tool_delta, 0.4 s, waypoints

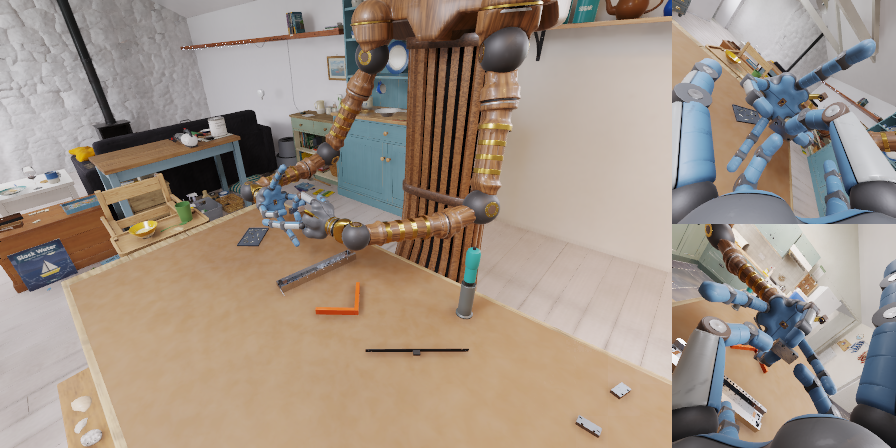R -183 497 1008, 70 -3 -72, -72 1 -70, 48, tips 0 -34 163, 146 0 158, 0 33 163, -145 0 158. L -177 495 1002, -70 0 71, 0 -100 0, 12, tips 0 15 163, 116 0 177, 0 -17 164, -116 0 177. Base. Camera 737, -4 49 87, 100 7 0

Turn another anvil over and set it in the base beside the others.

R500500503500500500495t500504500i500500500m500497500r500500500 L500500500500500500488t500490491i500500500m500515489r500500500 B500500500
